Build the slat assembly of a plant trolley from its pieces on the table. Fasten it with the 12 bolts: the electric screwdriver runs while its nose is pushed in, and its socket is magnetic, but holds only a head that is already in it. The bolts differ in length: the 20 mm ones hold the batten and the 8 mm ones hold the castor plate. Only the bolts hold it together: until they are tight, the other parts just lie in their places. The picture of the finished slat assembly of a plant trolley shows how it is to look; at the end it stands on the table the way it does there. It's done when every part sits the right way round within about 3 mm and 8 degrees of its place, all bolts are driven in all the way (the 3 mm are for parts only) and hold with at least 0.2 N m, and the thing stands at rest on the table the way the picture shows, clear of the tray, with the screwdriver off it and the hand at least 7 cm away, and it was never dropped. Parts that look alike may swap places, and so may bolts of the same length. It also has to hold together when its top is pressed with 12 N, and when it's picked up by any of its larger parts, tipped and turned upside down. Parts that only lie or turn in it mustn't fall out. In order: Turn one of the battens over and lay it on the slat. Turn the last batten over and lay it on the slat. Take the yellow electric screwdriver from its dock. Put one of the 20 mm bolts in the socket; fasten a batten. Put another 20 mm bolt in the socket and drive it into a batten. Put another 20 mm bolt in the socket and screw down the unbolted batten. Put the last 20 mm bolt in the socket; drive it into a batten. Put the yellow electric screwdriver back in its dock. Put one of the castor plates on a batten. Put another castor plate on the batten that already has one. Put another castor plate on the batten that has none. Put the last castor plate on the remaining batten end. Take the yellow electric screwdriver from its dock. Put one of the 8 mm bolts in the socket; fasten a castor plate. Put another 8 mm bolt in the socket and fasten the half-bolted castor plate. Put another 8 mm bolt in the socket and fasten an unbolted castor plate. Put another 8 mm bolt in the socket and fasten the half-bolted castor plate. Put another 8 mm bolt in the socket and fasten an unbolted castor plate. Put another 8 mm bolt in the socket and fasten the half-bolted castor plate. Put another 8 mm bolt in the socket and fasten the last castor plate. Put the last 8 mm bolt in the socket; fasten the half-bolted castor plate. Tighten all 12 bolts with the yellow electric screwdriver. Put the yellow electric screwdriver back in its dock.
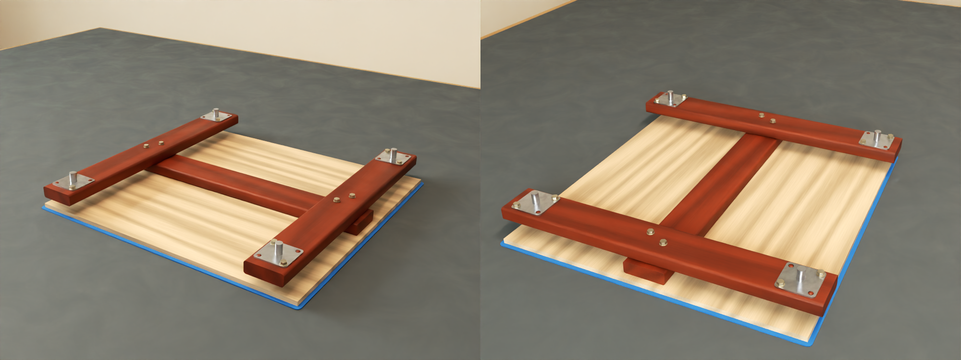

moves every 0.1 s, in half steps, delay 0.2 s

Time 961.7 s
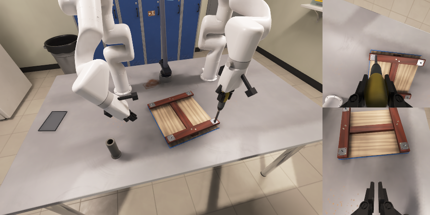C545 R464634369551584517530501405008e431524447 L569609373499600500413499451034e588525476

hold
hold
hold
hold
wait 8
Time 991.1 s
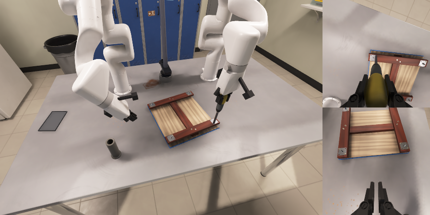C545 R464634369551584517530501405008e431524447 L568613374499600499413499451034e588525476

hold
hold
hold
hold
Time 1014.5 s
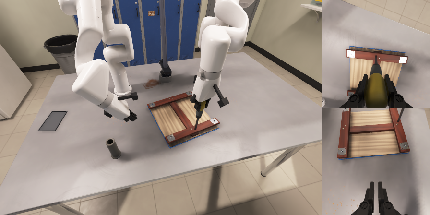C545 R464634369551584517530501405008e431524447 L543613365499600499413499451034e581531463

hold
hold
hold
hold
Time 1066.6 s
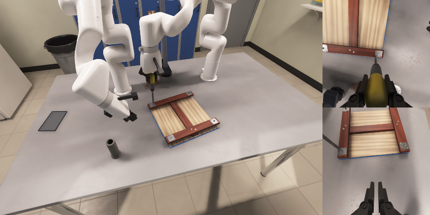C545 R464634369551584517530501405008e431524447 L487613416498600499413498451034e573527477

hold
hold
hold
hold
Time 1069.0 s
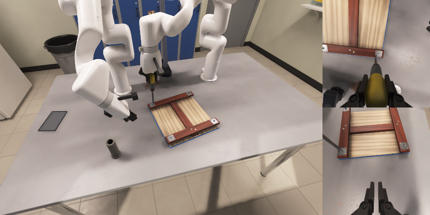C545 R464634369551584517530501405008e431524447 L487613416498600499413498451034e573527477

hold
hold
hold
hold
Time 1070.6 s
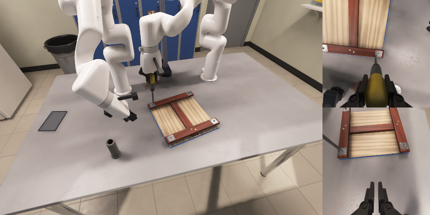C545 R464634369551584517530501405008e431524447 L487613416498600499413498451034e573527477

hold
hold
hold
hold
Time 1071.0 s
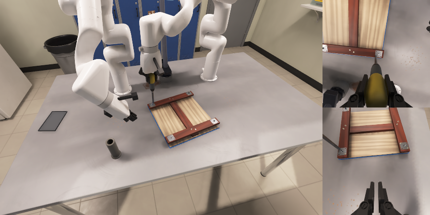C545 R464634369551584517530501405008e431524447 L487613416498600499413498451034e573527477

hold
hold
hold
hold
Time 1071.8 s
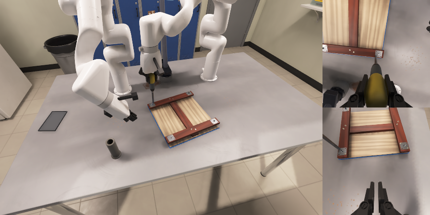C545 R464634369551584517530501405008e431524447 L487613416498600499413498451034e573527477

hold
hold
hold
hold
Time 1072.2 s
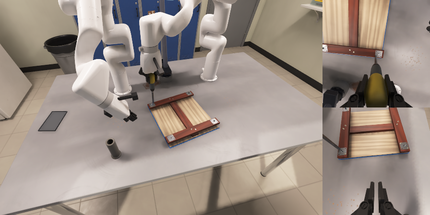C545 R464634369551584517530501405008e431524447 L487613416498600499413498451034e573527477

hold
L500510500
L500508500
L499504502
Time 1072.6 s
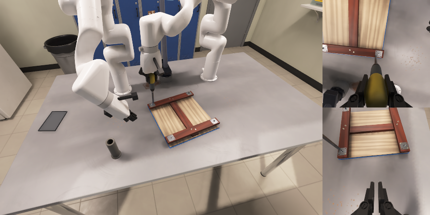C545 R464634369551584517530501405008e431524447 L487613416498600499413498451034e573527477

L501498502
L499490502
L500480500
L502464501
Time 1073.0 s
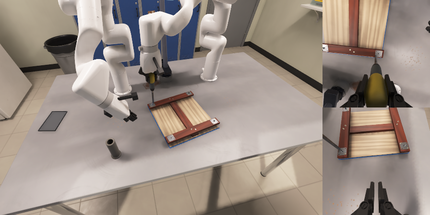C545 R464634369551584517530501405008e431524447 L487612416498600499413498451034e572527477

L506456502
L519464507
L534470513
L551480518
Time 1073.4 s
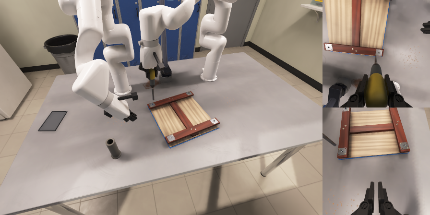C545 R464634369551584517530501405008e431524447 L488606417498600499413498451034e574527479

L565492522
L574504525
L572512524
L561520521500500500500
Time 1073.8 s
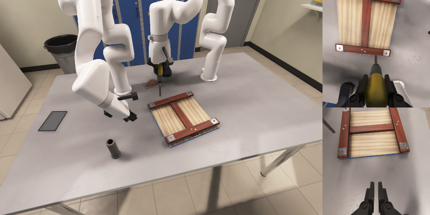C545 R464634369551584517530501405008e431524447 L500603421498600499413498451034e582524486

L546524515
L527522507
L513522504
L506518502
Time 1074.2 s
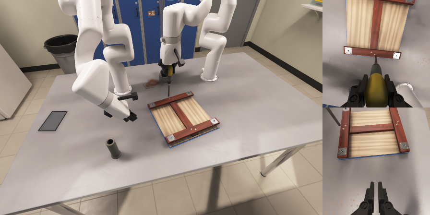C545 R464634369551584517530501405008e431524447 L511607425498600499413498451034e590523495

L500510500
L498504499
L500504500
hold
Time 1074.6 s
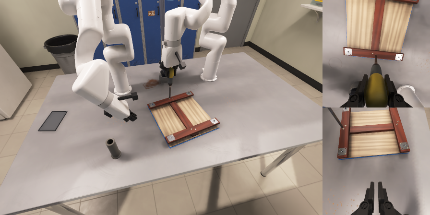C545 R464634369551584517530501405008e431524447 L512611425498600499413498451034e590523495

hold
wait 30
L498500499
L498502499
L498504501
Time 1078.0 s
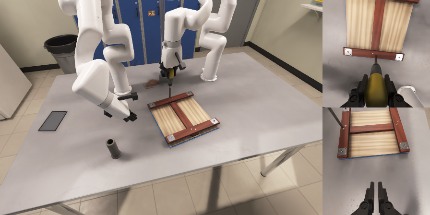C545 R464634369551584517530501405008e431524447 L512611425498600499413498451034e590523495

L498504501
hold
L498500499
L501500498
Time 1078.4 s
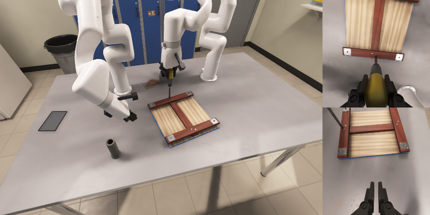C545 R464634369551584517530501405008e431524447 L512612425498600499413498451034e590523495

hold
L504500499
hold
L501500502
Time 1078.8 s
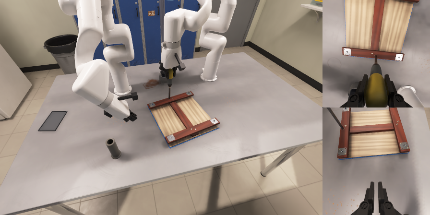C545 R464634369551584517530501405008e431524447 L512612425498600499413498451034e590523494

hold
L499502502
L499500498
hold
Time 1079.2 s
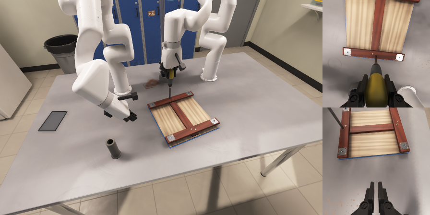C545 R464634369551584517530501405008e431524447 L512612425498600499413498451034e590523495

L502500499
L504502501
L503504503
L501508502
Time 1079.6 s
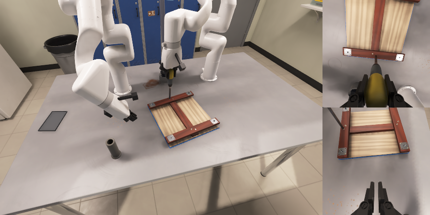C545 R464634369551584517530501405008e431524447 L512612425498600499413498451034e590523495

L499512502
L499514502
L500514500
L502512501
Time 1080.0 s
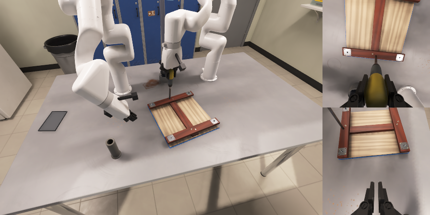C545 R464634369551584517530501405008e431524447 L512613425498600499413498451034e590523495

hold
L501510502
hold
hold
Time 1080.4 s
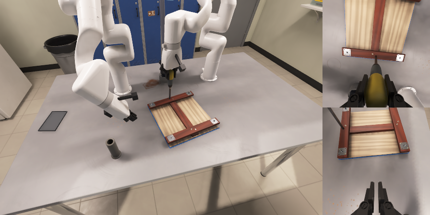C545 R464634369551584517530501405008e431524447 L512613425498600499413498451034e590523494

hold
hold
hold
hold
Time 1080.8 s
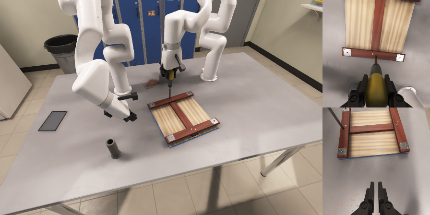C545 R464634369551584517530501405008e431524447 L512613425498600499413498451034e590523494

hold
hold
hold
hold
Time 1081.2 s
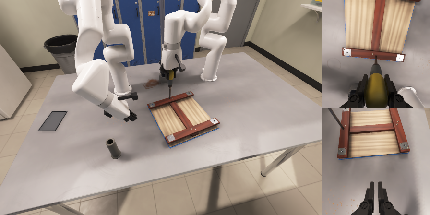C545 R464634369551584517530501405008e431524447 L512613425498600499413498451034e590523494

hold
hold
hold
hold
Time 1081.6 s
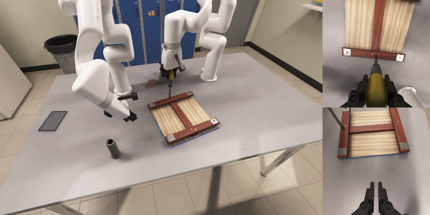C545 R464634369551584517530501405008e431524447 L512613425498600499413498451034e590523494

L501508502
L501506502
L500502500
L500496500
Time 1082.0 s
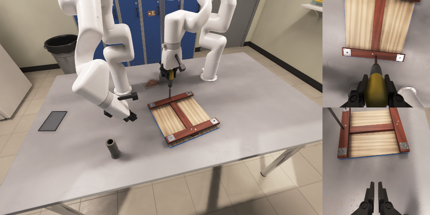C545 R464634369551584517530501405008e431524447 L512613425498600499413498451034e590523494

L498490499
L498484501
L500478500
L509476498
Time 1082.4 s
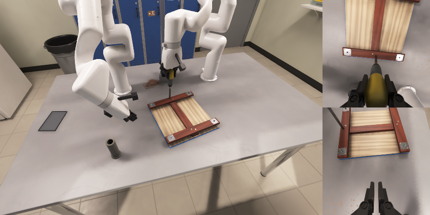C545 R464634369551584517530501405008e431524447 L512612425498600499413498451034e590523495

L521488500
L523498498
L521508498
L513510497
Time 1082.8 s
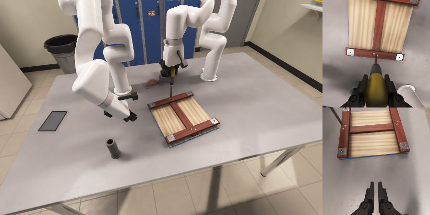C545 R464634369551584517530501405008e431524447 L515609425498600499413498451034e591523497

L504504499
hold
L500500500
hold
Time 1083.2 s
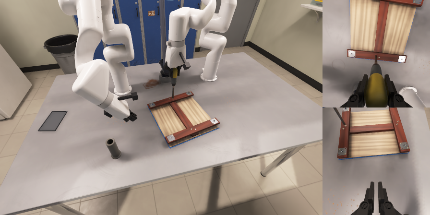C545 R464634369551584517530501405008e431524447 L518611425498600499413498451034e592523498

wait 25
L500500500
L500502500
hold
L499502502
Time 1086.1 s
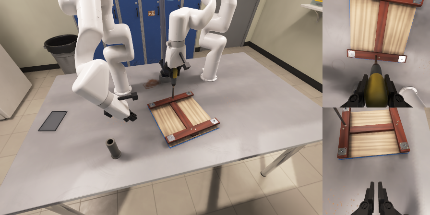C545 R464634369551584517530501405008e431524447 L517611425498600499413498451034e592523498

L498502501
L498502501
L498500499
L501500498
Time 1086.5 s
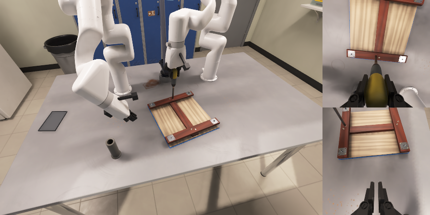C545 R464634369551584517530501405008e431524447 L517612425498600499413498451034e592523497

L503500497
hold
L504498501
L501498502
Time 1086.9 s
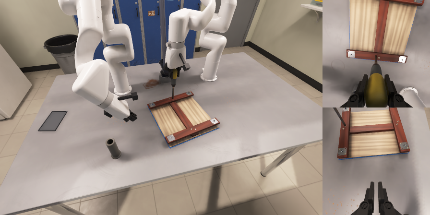C545 R464634369551584517530501405008e431524447 L517612425498600499413498451034e592523497

L498500501
L496500501
hold
L501498498
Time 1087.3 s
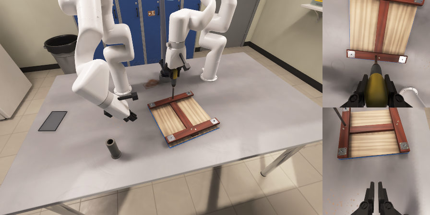C545 R464634369551584517530501405008e431524447 L517612425498600499413498451034e592523497

hold
L502500499
L501502502
L501506502
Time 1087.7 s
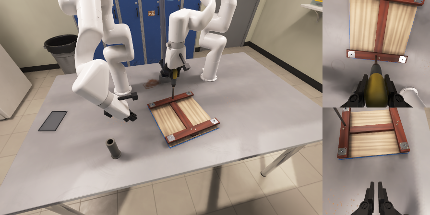C545 R464634369551584517530501405008e431524447 L517612425498600499413498451034e592523497

L501512502
L501516502
L501510502
L501514502
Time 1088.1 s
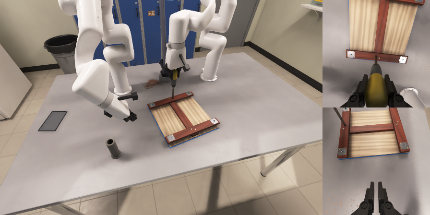C545 R464634369551584517530501405008e431524447 L517613425498600499413498451034e592523497

L501512502
hold
hold
hold
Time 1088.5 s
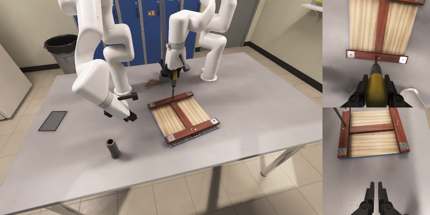C545 R464634369551584517530501405008e431524447 L517613425498600499413498451034e592523497

hold
hold
hold
hold
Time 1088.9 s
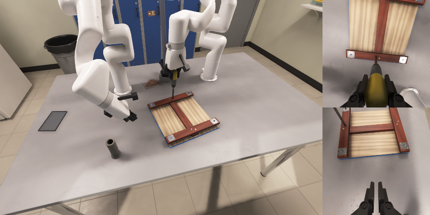C545 R464634369551584517530501405008e431524447 L517613425498600499413498451034e592523497

hold
hold
hold
hold
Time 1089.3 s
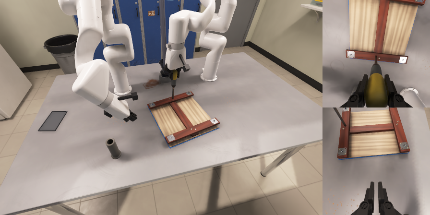C545 R464634369551584517530501405008e431524447 L517613425498600499413498451034e592523497

hold
hold
hold
hold
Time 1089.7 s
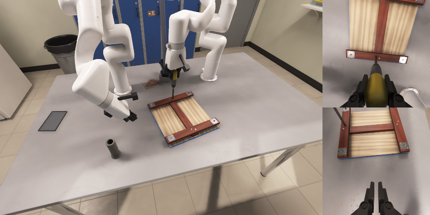C545 R464634369551584517530501405008e431524447 L517613425498600499413498451034e592523497

hold
hold
hold
L501510502
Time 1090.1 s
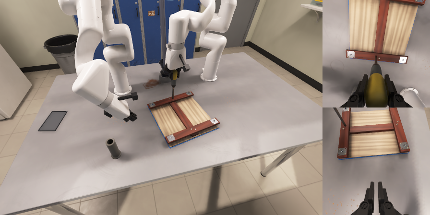C545 R464634369551584517530501405008e431524447 L517613425498600499413498451034e592523497

L501508502
L501502502
L499498502
L499490502
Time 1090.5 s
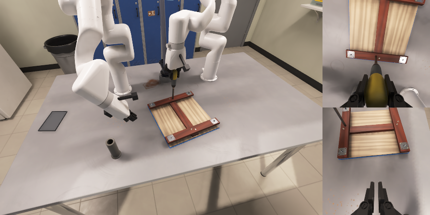C545 R464634369551584517530501405008e431524447 L517613425498600499413498451034e592523497

L499478502
L501460502
L506446502
L519446505e523502515
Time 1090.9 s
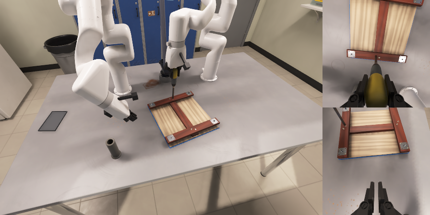C545 R464634369551584517530501405008e431524447 L517610425498600499413497451034e593523498

L533438509
L546446513
L559466520
L566494524
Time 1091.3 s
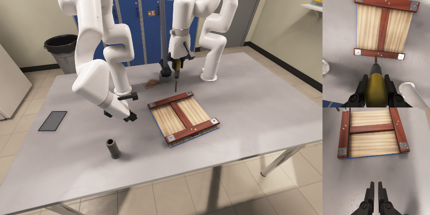C545 R464634369551584517530501405008e431524447 L523598427498600499413497451034e597524502

L566512522
L561536519
L550548516
L534550513
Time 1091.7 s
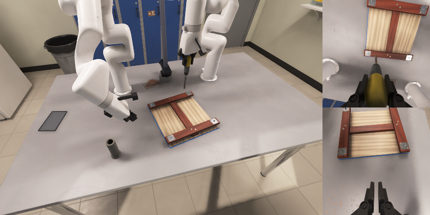C545 R464634369551584517530501405008e431524447 L537598432498600499413498451034e606527512

L518540509
L507526504
L501518502
L500510500
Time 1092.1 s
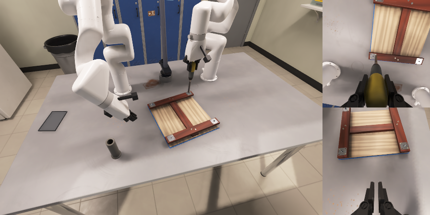C545 R464634369551584517530501405008e431524447 L543608434498600499413498451034e609529517

L500506500
hold
hold
hold
